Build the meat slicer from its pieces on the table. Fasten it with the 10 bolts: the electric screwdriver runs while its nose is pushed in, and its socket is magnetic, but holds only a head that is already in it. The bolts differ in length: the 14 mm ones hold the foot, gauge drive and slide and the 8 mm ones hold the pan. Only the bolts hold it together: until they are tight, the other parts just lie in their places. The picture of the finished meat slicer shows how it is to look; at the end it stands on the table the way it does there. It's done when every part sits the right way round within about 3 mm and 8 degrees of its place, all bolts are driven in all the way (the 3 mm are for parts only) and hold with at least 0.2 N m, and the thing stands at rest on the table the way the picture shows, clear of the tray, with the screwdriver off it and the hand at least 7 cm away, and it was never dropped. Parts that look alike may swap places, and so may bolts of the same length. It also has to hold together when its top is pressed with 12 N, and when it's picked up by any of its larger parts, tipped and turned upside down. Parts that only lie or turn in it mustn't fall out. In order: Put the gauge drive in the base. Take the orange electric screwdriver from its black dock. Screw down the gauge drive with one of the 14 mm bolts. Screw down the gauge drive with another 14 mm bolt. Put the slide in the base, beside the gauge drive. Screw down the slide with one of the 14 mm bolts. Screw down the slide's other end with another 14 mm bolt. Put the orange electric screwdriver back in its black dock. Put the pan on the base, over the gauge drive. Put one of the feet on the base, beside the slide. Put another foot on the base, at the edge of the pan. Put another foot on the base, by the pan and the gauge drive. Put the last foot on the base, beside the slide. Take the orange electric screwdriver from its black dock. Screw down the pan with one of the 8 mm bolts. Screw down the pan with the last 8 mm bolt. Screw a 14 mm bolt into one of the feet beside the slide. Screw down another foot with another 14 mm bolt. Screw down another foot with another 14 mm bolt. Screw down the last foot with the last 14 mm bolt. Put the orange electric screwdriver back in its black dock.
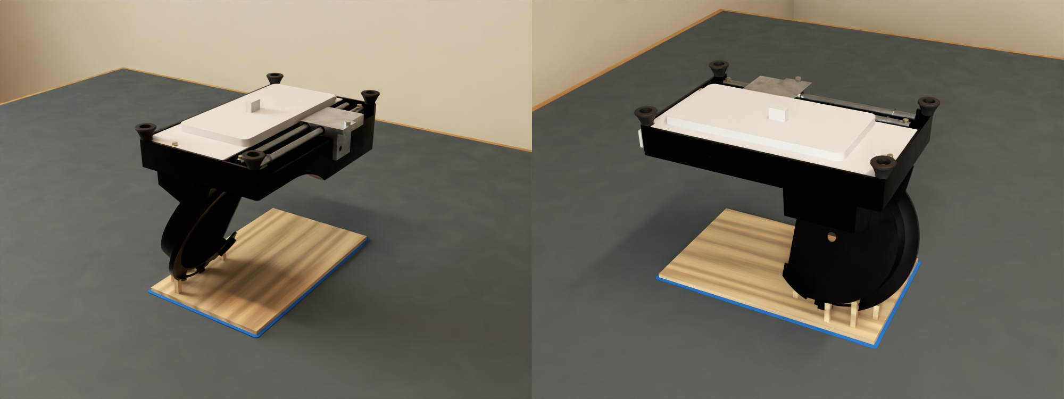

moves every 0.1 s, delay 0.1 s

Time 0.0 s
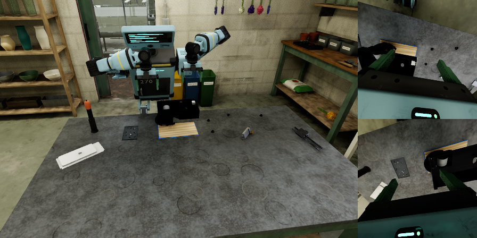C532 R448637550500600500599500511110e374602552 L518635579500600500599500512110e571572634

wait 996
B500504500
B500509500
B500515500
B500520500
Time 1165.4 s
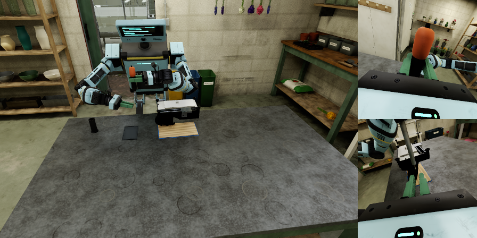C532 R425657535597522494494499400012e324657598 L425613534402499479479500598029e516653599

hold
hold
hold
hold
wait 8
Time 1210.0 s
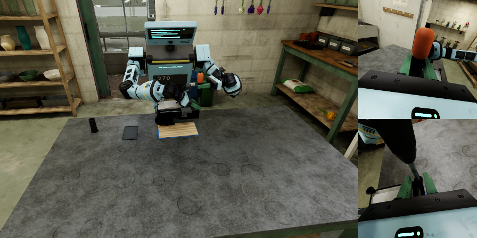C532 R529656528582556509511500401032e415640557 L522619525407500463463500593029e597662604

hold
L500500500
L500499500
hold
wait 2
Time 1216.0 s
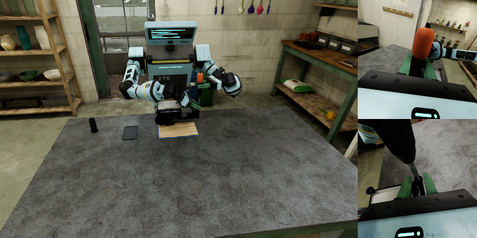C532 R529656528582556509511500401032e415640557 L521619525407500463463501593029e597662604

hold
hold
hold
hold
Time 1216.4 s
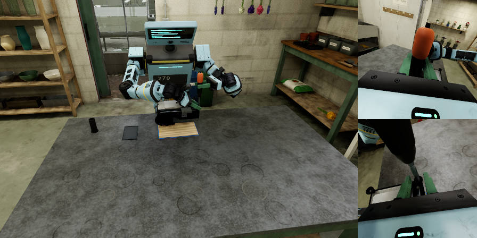C532 R529656528582556509511500401032e415640557 L522619525407500463463501593029e597662605

hold
R500500500500500500468
hold
hold
hold
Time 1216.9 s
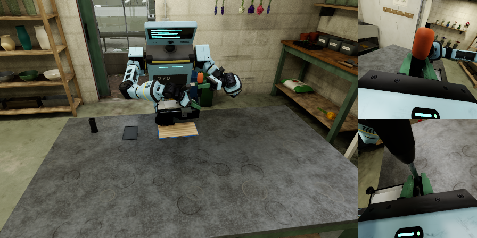C532 R529656528582556509511500401021e416640557 L522619525407500463463501593029e597662605

hold
hold
hold
hold
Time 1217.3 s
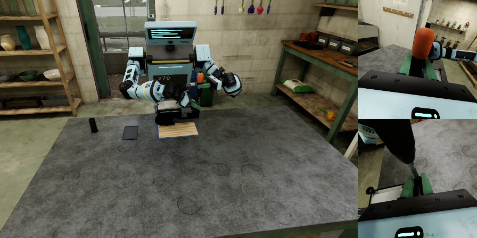C532 R529656528582556509511500401021e416640557 L522619525407500463463501593029e597662605

hold
hold
L500500500
L500502500
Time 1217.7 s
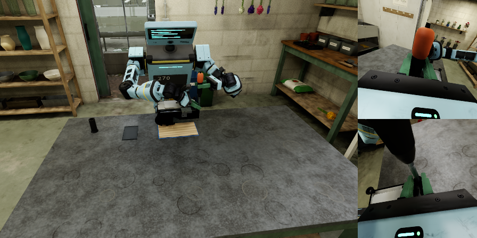C532 R529656528582556509511500401021e415640557 L522619525407500463463501593029e597662605

L500505500
L499506500
L499505500
hold
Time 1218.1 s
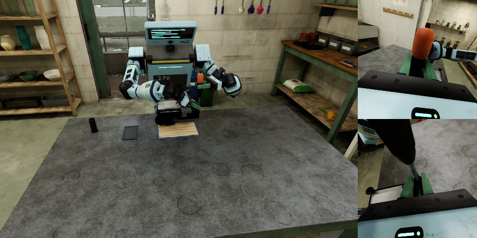C532 R529656528582556509511500401021e416640557 L522619525407500463463501593029e597662605

hold
L500505499
hold
hold
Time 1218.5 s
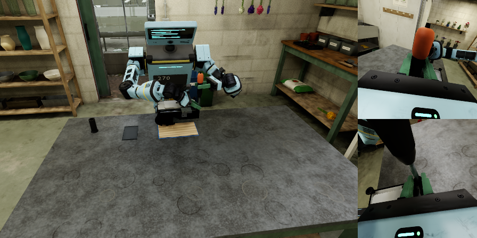C532 R529656528583556509511500401021e415640557 L522620525407499463463501593029e597663605

L499504500
hold
L499505500
hold
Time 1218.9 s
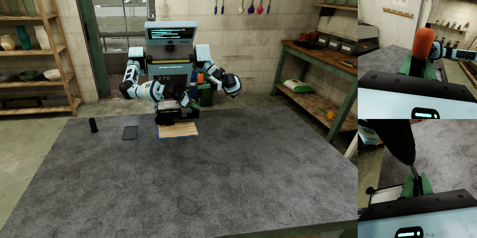C532 R529656528582556509511500401021e416640557 L522620525407499463463501593029e597663605

hold
hold
hold
hold
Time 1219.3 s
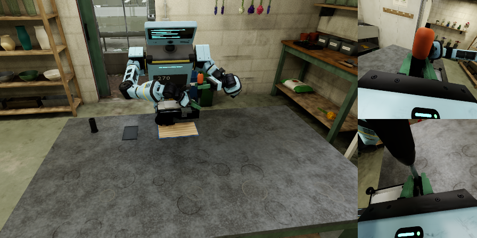C532 R529656528582556509511501401021e416640557 L522620525407499463463501593029e597663605

L499505499
hold
hold
hold
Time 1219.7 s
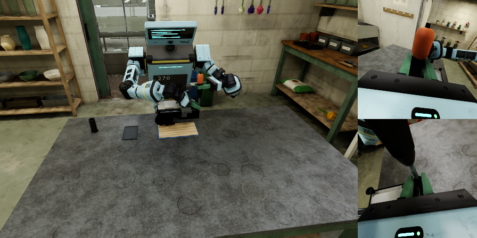C532 R529656527582556509511501401021e416640557 L522620525407500463463501593029e597663605

hold
hold
hold
hold
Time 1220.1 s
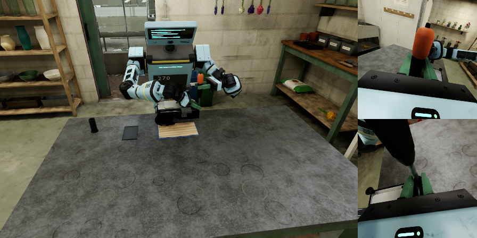C532 R529656527582556509511501401021e416640557 L522620525407500462462501593029e598663605

hold
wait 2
L499505500
hold
hold
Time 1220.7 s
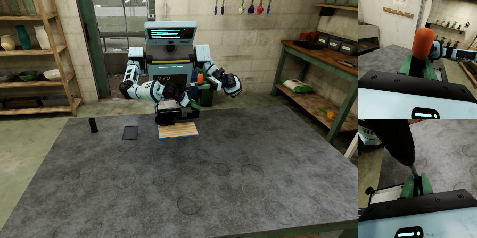C532 R529656527582556509511501401021e416640557 L522620525407500463463501593029e597663605

hold
hold
hold
hold
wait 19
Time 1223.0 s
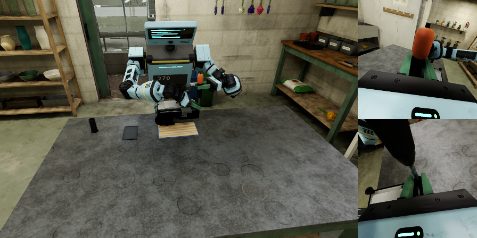C532 R529656527582556509511500401021e416640557 L522620525407499463463501593029e597663605

hold
hold
hold
hold
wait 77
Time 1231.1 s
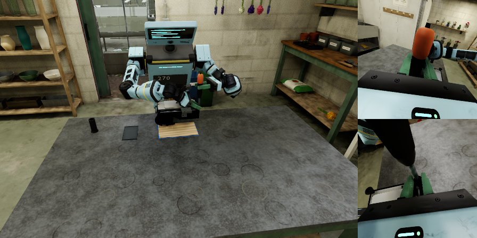C532 R529656527582556509511500401021e416640557 L522620525407499463463501593029e597663605

hold
hold
hold
hold
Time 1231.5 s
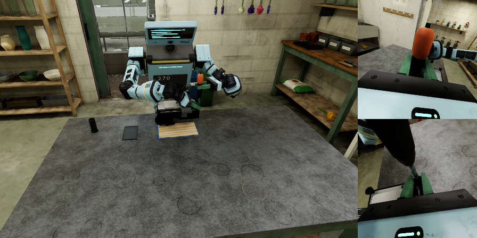C532 R529656527582556509511500401021e416640557 L522620525407499463463501593029e597663605

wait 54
L499504499
L499503500
L499502500
L500500500
L500498500
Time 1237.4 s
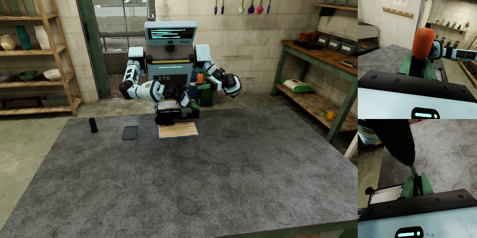C532 R529656527582556509511500401021e416640557 L522620525407500463463501593029e597663605

L500496500500500500500
L500492500
L500486501
L499484501
